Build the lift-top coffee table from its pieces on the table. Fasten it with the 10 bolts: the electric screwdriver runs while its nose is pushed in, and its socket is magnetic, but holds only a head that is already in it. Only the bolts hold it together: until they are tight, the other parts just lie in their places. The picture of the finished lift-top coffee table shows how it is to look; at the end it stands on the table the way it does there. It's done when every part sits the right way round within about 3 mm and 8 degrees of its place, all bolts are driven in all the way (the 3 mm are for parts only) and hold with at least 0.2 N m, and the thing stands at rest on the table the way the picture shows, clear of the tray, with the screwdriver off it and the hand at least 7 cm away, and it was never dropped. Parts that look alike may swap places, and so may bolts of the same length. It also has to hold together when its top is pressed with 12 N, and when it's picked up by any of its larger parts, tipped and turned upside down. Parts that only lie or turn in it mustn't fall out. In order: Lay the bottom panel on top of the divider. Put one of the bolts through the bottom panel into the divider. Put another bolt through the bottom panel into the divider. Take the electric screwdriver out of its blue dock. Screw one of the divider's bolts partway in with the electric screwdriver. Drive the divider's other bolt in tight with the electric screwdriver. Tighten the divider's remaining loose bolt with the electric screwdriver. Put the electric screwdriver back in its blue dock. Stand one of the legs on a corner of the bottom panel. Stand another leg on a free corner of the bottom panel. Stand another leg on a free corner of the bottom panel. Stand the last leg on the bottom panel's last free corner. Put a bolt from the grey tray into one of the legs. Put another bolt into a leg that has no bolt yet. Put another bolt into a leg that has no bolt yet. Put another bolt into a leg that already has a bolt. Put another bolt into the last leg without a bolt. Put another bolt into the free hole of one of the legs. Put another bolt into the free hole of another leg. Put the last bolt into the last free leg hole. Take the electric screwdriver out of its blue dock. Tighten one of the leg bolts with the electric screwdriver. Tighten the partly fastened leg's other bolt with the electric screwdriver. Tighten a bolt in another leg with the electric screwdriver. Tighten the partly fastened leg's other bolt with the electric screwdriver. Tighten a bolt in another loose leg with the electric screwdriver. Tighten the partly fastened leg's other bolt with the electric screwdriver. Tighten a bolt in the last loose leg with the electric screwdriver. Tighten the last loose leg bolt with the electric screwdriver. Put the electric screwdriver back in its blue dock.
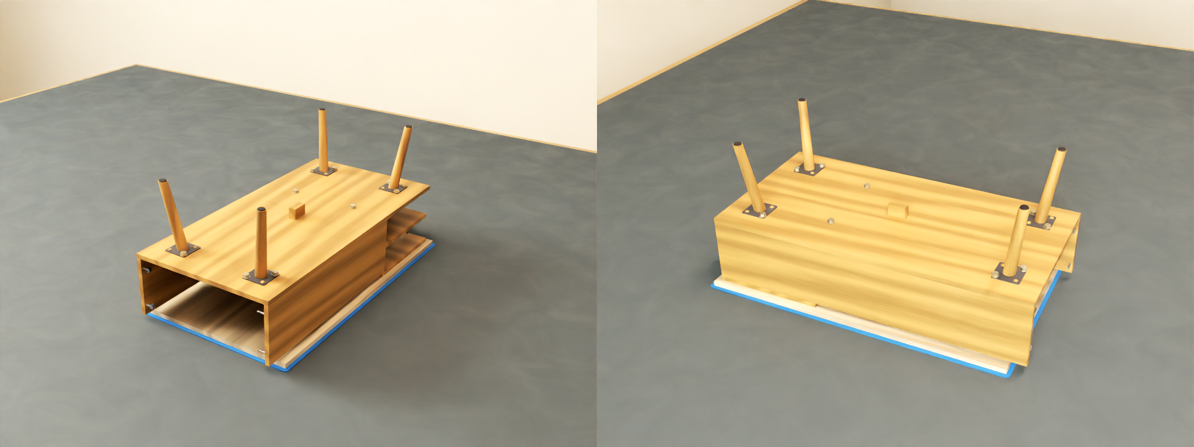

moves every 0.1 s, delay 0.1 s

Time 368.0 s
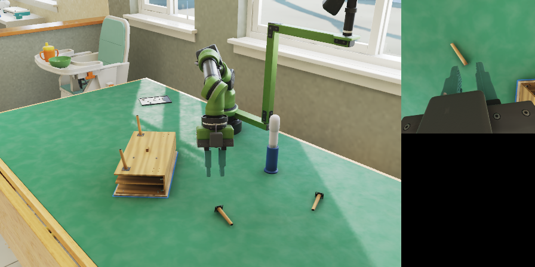C525 R512649488506597476402501482026e504589579

R518546491492477498500
R514540493494485499500
R509532495497493499500
R504523497
R501515498
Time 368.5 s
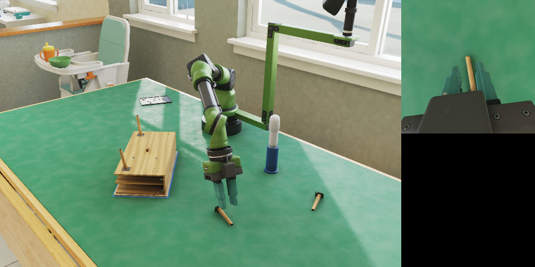C525 R520670484517594470411501454026e501598576

R500508499500500500500
hold
hold
hold
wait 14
R500502499
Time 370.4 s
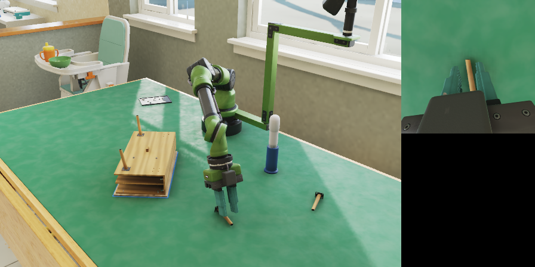C525 R520673484517594470411501454026e501599575

R501504499
R501507498
R501509498
R501510498
R501509499
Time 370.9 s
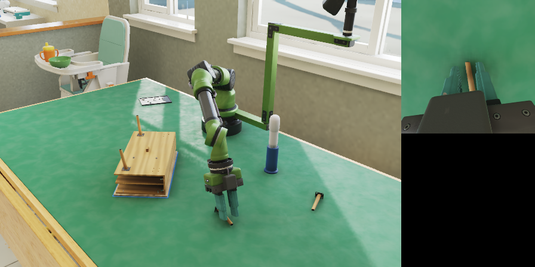C525 R521677483517594470411501454026e502601574

R500507499
R500505500
hold
hold
R500500500500500500474
hold
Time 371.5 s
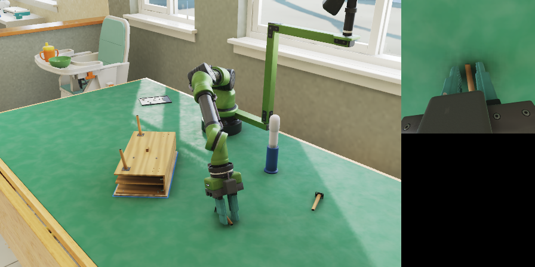C525 R521679483517594470411501454026e502603574

hold
hold
hold
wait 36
R500498500
R500496499
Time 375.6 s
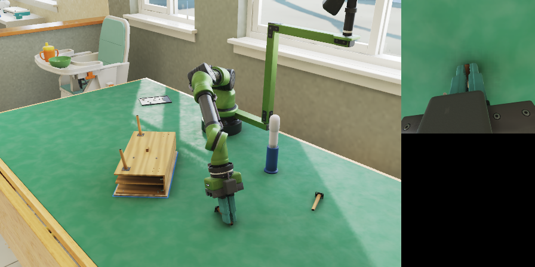C525 R521679483517594470411501454008e502603574

R500492500
R500487501
R499484505500497500500
R498483513500493500500
R496485523501489500500
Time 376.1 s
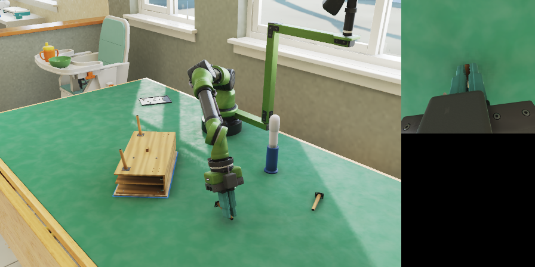C525 R520673484517594470413500451008e500597576

R494488531501485501500e477479519
R492493537501482500500
R490497539501481500500
R489501539501482499500
R490506538501483499500
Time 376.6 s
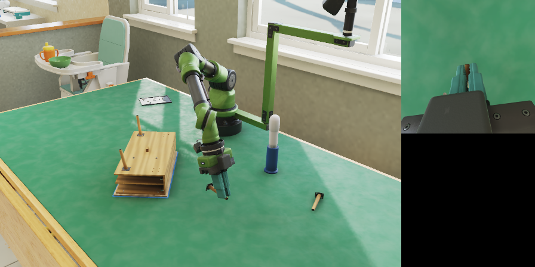C525 R516668502525594477431500428008e487587588

R491511533501485499500
R493513524500490499500
R495514515500495499500
R497514506500498500500
R499512501
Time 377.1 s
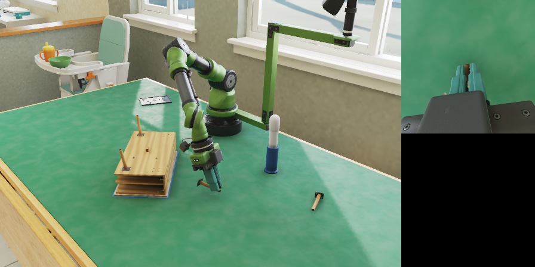C525 R513674515530594482446501416008e480587593

R499508499
R499505499
hold
hold
hold
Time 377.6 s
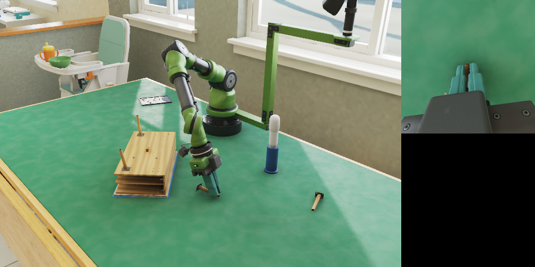C525 R512677515530594482446501416008e479588593

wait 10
R500501500
R500503500
R500504500
R500503500
R500502500501500500518
hold
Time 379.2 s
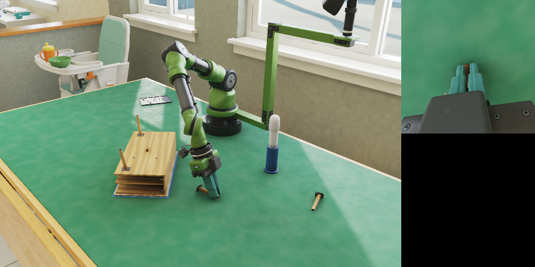C525 R512679515530594482446501416008e479589592

hold
hold
hold
hold
hold
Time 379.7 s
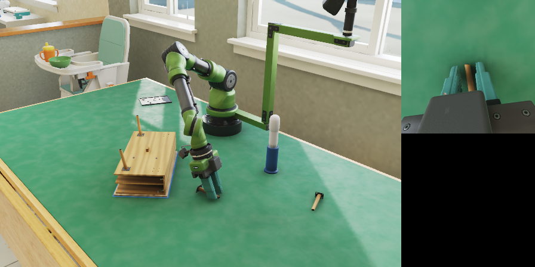C525 R512679515530594483446502416026e480589592

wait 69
R499497500
R498494501
R497490501501500502500
R496488502503499505500
R497490502505499509500
R498494501508500513500
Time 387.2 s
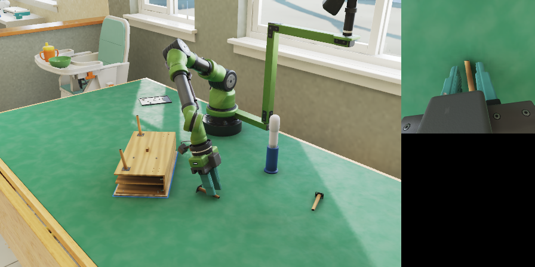C525 R511675516525596486447502415026e483585592

R500496501509500515500
R500496501509500516500
R499496500510500516500
R499496500510500516500
R500497500509500516500
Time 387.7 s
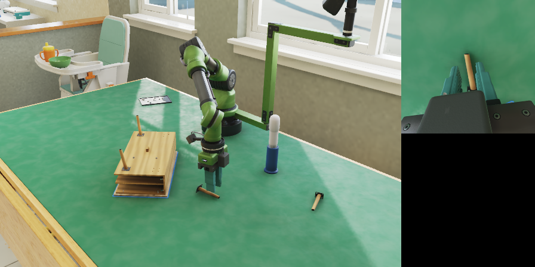C525 R510672516498600503446501416026e499585583

R500497500509500515500
R500496500510499515500
R500496500510499516500
R501496500509500516500
R500496500509500516500
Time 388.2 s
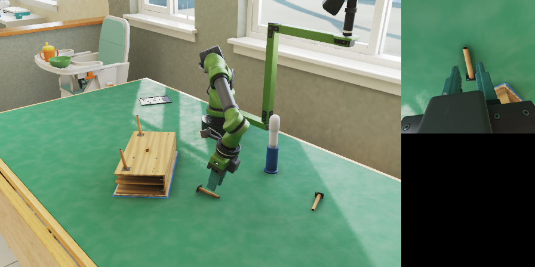C525 R510670516469593520447501415026e515592575

R500496500510500515500
R500496500509500515500
R500500501507500512500
R499505502505500508500
R497509503
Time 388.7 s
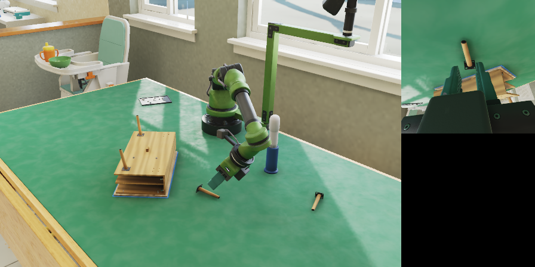C525 R510669516448578533447500416026e528604570

R497510503
R498506502
hold
R500500500
hold
hold
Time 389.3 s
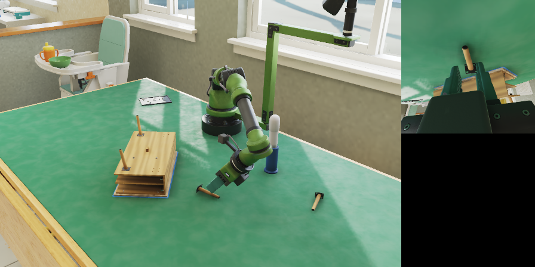C525 R509672517446577534447500416026e527604570

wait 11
R500501500
R499503500
R498505500
R497507501
R497508502
R497509502
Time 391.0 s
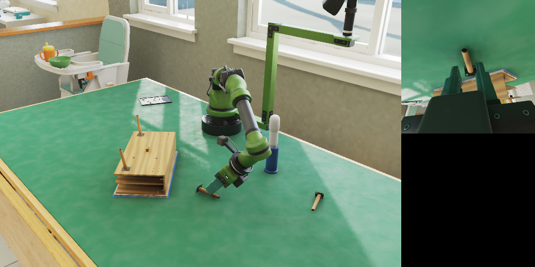C525 R508675518446577534447500415026e527605570

R497508501
R497506501
R498504500
R500502500
hold
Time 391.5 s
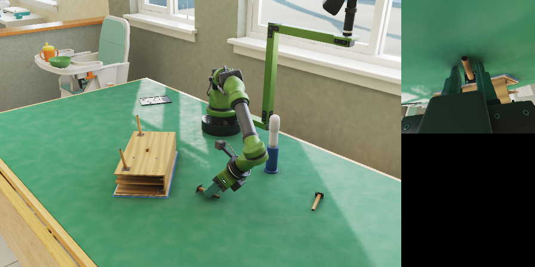C525 R507678518447577534446500416026e526606570

hold
R500500500500500500474
hold
hold
hold
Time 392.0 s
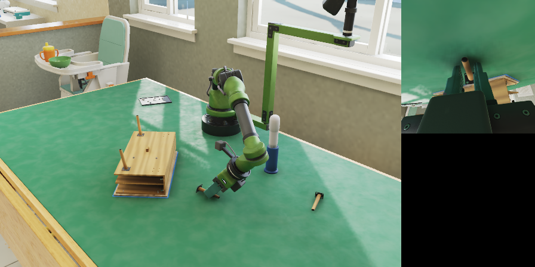C525 R507678518446577534446500416009e526606570

hold
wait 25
R500497500
R500493500
R500487499500501501500
R499481499498502502500
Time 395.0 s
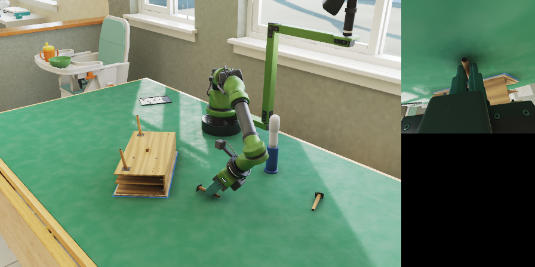C525 R507676518446577534446500416008e526605570

R494476497491510508500
R489474495483519515500e500490503
R487474493477524518500
R486476494475525519500
R485477495474525519500
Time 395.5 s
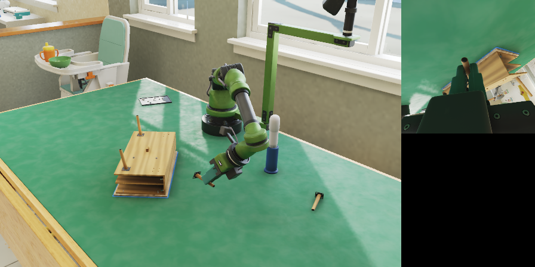C525 R503663516439573531429466439008e527599572

R484476497473524518500
R483476499472523518500
R481477500471523518500
R480479501471522517500
R479480502470522516500
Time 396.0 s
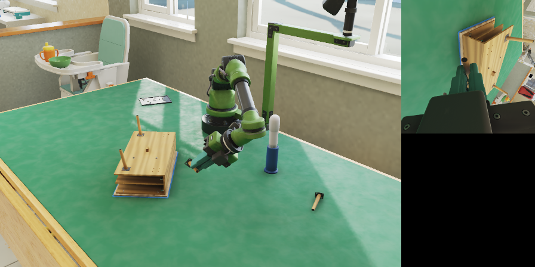C525 R493651515428565525433426500008e527592575

R477483504469521516500
R477487506468520516500e491485508
R477490507467520515500
R477492507467519514500
R478494509466518514500
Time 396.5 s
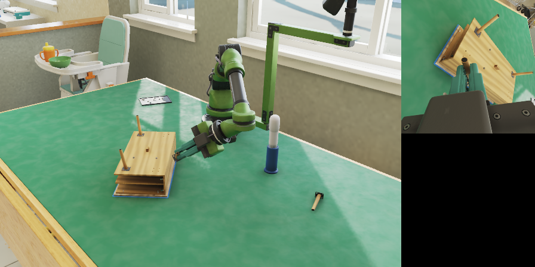C525 R481643517419555519468431565008e523584580

R480495510465517514500
R480499510465516514500
R480503510467515513500
R483509508476510509500
R488514505487505504500
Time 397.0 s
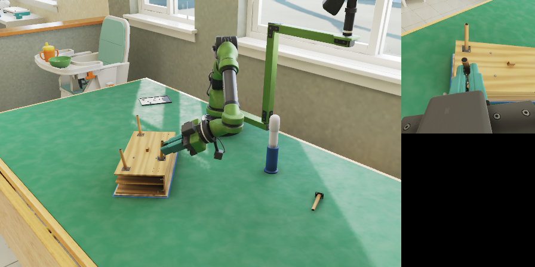C525 R470643523411543514505479598008e521580582

R494516503495502501500
R498516501498501500500
R500512500
R500508499
R501503499
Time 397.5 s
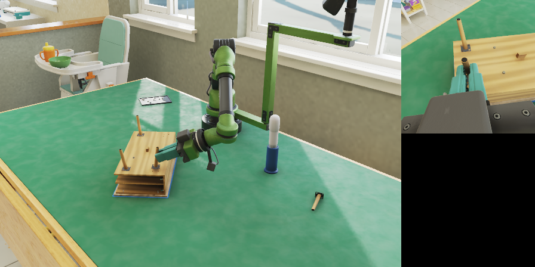C525 R468650524410542513508487599008e520583580

hold
hold
R500500500
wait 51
R499502500
R499503499
hold
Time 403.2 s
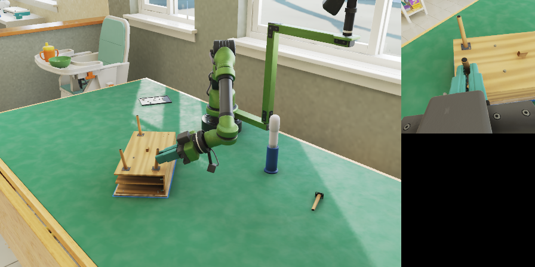C525 R468651523411543513508487599008e520583580

R500501499
hold
R501501500
hold
R500501501
R499501500
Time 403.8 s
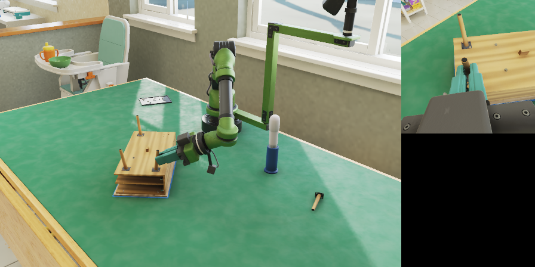C525 R468652523410543513508487599008e520584580

hold
hold
R500501500
hold
hold
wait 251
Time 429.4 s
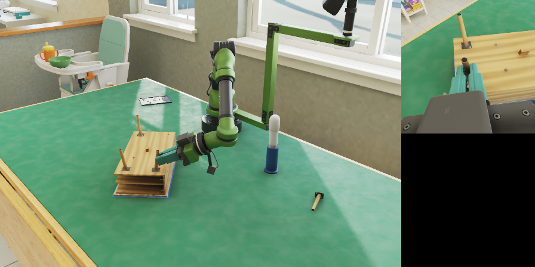C525 R468652523410542513508487599008e520584580

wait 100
R500501500500500500518
hold
hold
hold
hold
hold
R501499500
R503497500
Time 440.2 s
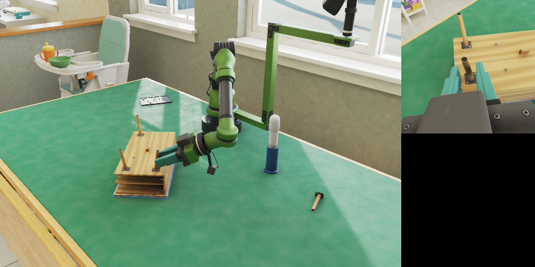C525 R468652523410542513508487599026e520584580

R508494499
R514489498
R521485497502499499500
R530486495507496497500
R538489493514492494500
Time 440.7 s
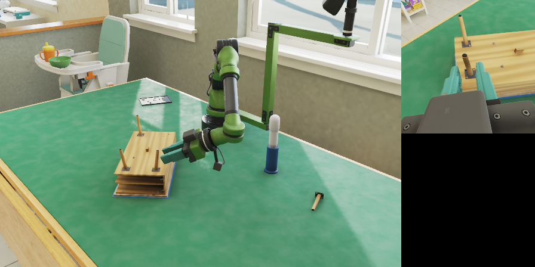C525 R475647522411543513506484599026e525582581

R542493492522486490500
R541495492528481488500
R539497493531479487500e506498502
R537498494531477487500
R535500493530476487500e500500500
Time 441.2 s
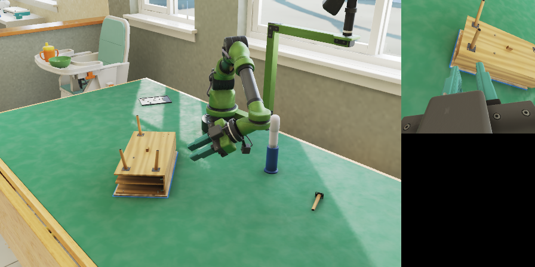C525 R497644518417556509471445578026e530580583

R535500492529474488500
R534500492528473488500
R535499492527472489500
R535500493526471490500e503504498
R536500493525469490500e498505496
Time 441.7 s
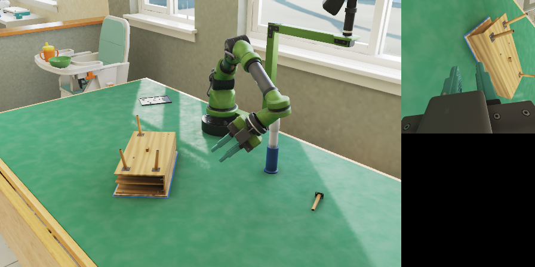C525 R516643514428570503432429518026e532581582

R534500493524469490500
R534500494523468491500
R535500493522467491500
R535500493521466492500e505507496
R535500494520465492500
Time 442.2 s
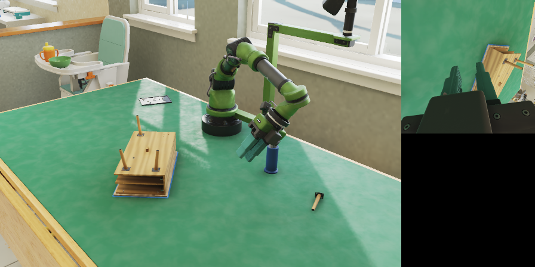C525 R535643510442582497431450447026e534584581

R535499494518464493500
R536500493516463493500e506507497
R536502493515463494500e503511494
R534502493514462495500
R533504493513462495500
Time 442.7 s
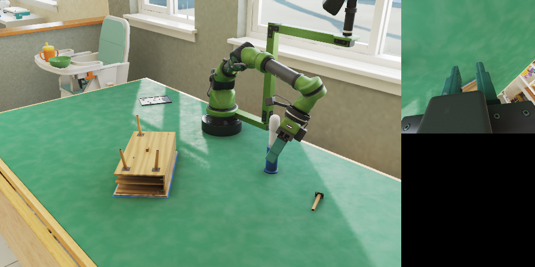C525 R554644507458590490480480404026e537589578

R533508493511461496500
R532513493510461496500
R531518494508460497500
R528524495507460497500e496511494
R526529496506460498500
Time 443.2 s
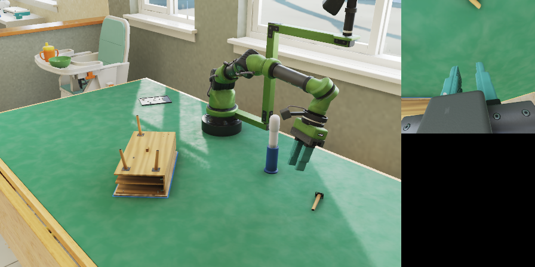C525 R571650504475595482550497413026e540594576

R524532495504463498500
R524535496502470499500
R520534496501480499500
R514528497500489499500
R507520498
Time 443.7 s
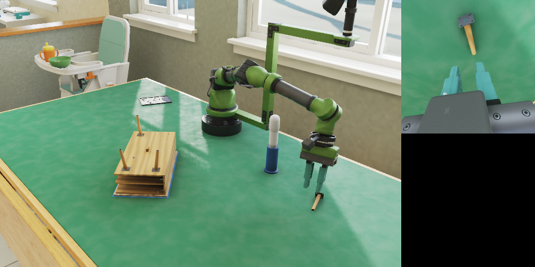C525 R583668501488597478587500451026e541602573

R503514498
R500510498
hold
hold
hold
